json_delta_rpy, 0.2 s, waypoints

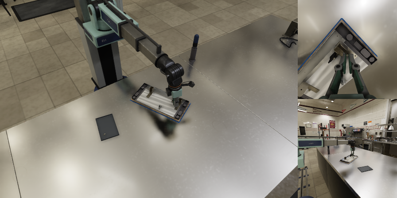R 833 43 802, 8 9 -99, 95 -30 5, 6. Base. Camera 1359 -471 1647, -56 36 -74, 55 84 -1

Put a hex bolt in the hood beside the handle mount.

{"arm": {"position": {"x": 0.0, "y": 0.0, "z": -8.0}, "rotation": {"roll": 0.0, "pitch": 0.0, "yaw": -0.5}, "grip": 0.04}, "base": {"forward": 0.0, "left": 0.2, "turn_left": 0.0}}
